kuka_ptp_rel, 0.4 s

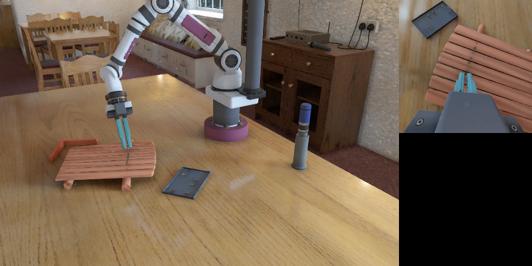R joints 13 44 103 26 55 -143, 402 28 57, 2 49 -87, 99 -10 -3, 6. Camera 664 1038 550, -43 -81 -41, -88 47 -1

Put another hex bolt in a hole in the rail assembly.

PTP_REL {A1 -0.04, A2 0.33, A3 0.22, A4 0.50, A5 -0.51, A6 -0.31}
GRIP(0.0)
